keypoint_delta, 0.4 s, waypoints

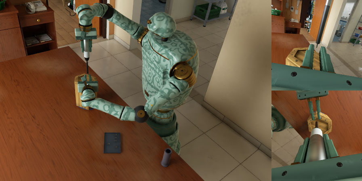R -215 693 1215, 0 100 0, -97 0 -26, 31. L -210 864 1190, -17 0 99, 99 0 17, 14. Base. Camera 1133, 6 62 78, 100 -9 0

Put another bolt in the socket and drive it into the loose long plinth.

R499500508469501492529501508 L520500437498532497510525501
